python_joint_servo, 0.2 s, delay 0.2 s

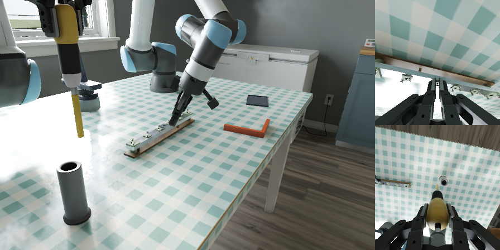R joints -9 -13 103 90 90 -18, 474 -350 335, -1 0 -100, 16 -99 0, 36. L joints 26 24 106 113 72 -134, 421 11 57, -37 -16 -91, 37 -93 1, 6. Camera 843 -585 342, -49 78 -39, 84 54 3
right.servo_j([-0.153, -0.220, 1.796, 1.569, 1.579, -0.318])
right.gripper.move(0.036)
left.servo_j([0.458, 0.411, 1.845, 1.970, 1.261, -2.346])
left.gripper.move(0.006)

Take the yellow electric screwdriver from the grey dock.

right.servo_j([-0.033, -0.233, 1.817, 1.581, 1.579, -0.777])
right.gripper.move(0.024)
left.servo_j([0.458, 0.409, 1.844, 1.966, 1.261, -2.346])
left.gripper.move(0.021)
